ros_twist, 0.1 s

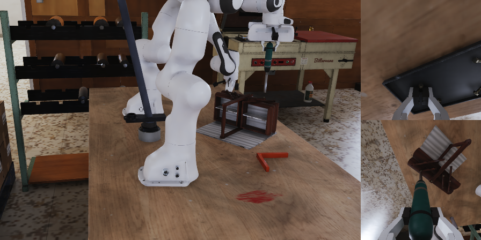R 546 4 402, 0 -1 -100, -97 26 0, 30. L 583 558 15, 0 -1 -100, 45 89 -1, 4. Camera -231 -1581 674, 22 91 -34, 98 -22 3

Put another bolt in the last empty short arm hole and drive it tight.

right_twist: {linear: {x: 0.000, y: 0.000, z: 0.000}, angular: {x: 0.00, y: 0.00, z: 0.00}}
right_gripper: {position: 0.000}
left_twist: {linear: {x: -0.003, y: 0.003, z: 0.000}, angular: {x: 0.00, y: 0.00, z: 0.00}}
left_gripper: {position: 0.007}
